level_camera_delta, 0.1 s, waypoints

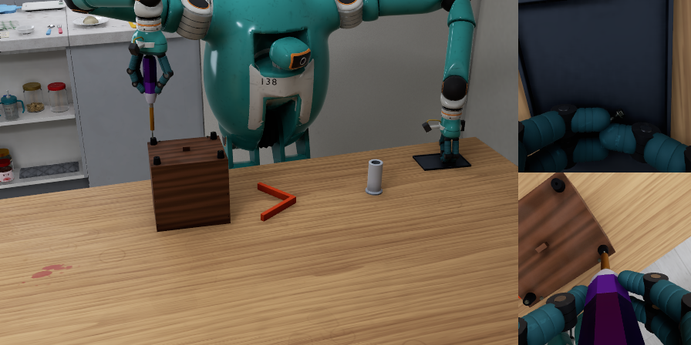R -275 551 1582, -5 100 2, -95 -5 32, 21, tips 0 -19 145, 12 18 146, -12 20 146. L 559 889 1839, 1 100 0, -2 0 100, 0, tips 0 5 128, 12 -5 129, -12 -4 129. Base. Camera 1650, -1 45 89, 100 1 0

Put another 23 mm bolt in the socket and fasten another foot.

R500499500500500500486t500525489i500478490m500477491 L499500500500500500500t500499500i500502500m500502500 B500500500
